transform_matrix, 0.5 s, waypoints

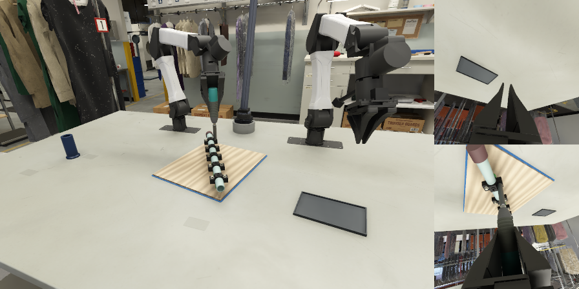R 229 -47 163, 64 30 -70, -43 90 0, 31. L 312 403 128, 40 14 -91, -32 95 0, 12. Camera 971 268 381, -84 -35 -41, -37 93 -4
right matrix: -0.632 -0.432 0.643 0.229 -0.306 0.902 0.305 -0.047 -0.712 -0.004 -0.702 0.163; gripper: 0.031
left matrix: -0.859 -0.317 0.401 0.312 -0.286 0.948 0.137 0.403 -0.424 0.003 -0.906 0.128; gripper: 0.012

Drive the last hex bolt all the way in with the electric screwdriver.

right matrix: -0.631 -0.435 0.642 0.229 -0.310 0.900 0.305 -0.047 -0.711 -0.007 -0.703 0.162; gripper: 0.021
left gripper: 0.013
